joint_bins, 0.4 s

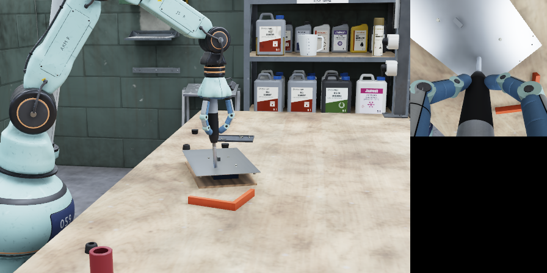R joints -27 14 100 -7 57 86, 411 208 915, 0 -2 -100, 57 -82 2, 24, tips 0 -19 145, 14 9 145, -21 11 146. Torso joints 155. Base. Camera 685 -1395 1244, -18 96 -21, 98 18 -1

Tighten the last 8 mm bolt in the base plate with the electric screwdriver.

128 128 127 128 129 128 16 128 128 128 128 128 128 128 127 128 128 128 128 128
